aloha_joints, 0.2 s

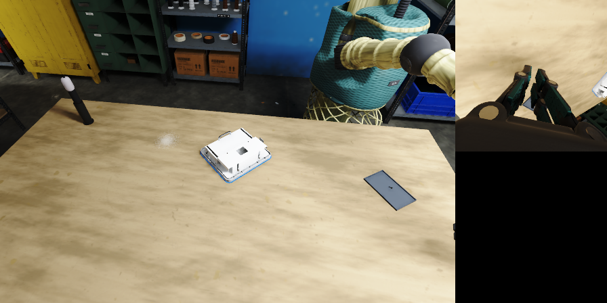R joints 121 18 19 47 -44 -93 51, 930 -448 125, -27 -31 -91, -69 -60 41, 11. Torso joints 394. Base. Camera 1023 -1124 750, -65 19 -73, 29 96 -1
[2.116, 0.316, 0.337, 0.828, -0.773, -1.632, 0.898, 0.10, 0.394, 0.000, 0.000, 0.000]

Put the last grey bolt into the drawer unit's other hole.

[2.117, 0.286, 0.307, 0.844, -0.812, -1.649, 1.047, 0.10, 0.395, 0.000, 0.000, 0.000]
